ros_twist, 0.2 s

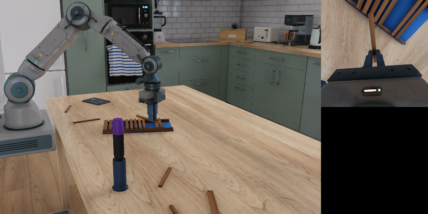R 556 -218 88, 0 0 -100, 92 38 0, 11. Base. Camera 53 -1487 513, 38 89 -27, 92 -39 0

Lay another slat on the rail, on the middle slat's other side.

twist: {linear: {x: 0.040, y: 0.173, z: -0.040}, angular: {x: -0.01, y: 0.00, z: -1.14}}
gripper: {position: 0.009}
cmd_vel: {linear: {x: 0.000, y: 0.000}, angular: {z: 0.00}}
